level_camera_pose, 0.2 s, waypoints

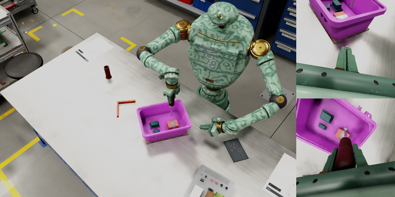R 69 1266 1056, 0 100 0, 54 0 84, 35. L 252 1437 962, -74 54 40, 47 0 88, 2. Base. Camera 1521, -4 76 64, 100 6 0
R517816514500600500554500584035 L563859491426554540547500588002 B500500500

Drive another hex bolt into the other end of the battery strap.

R518807514501600499554500584022 L563859491426554539547500588000
